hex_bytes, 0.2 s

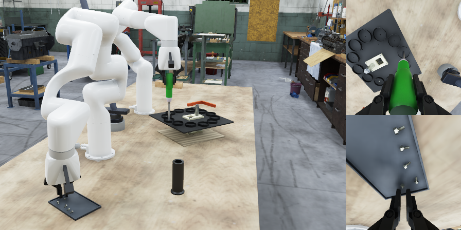R -345 559 982, -12 97 23, -88 0 -47, 9. L -11 307 1560, 1 100 -2, -99 1 -10, 34. Camera 596, 1 29 96, 100 -2 0

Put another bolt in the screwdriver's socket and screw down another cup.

80A7FB827800800800E5D800800800800800800FFF
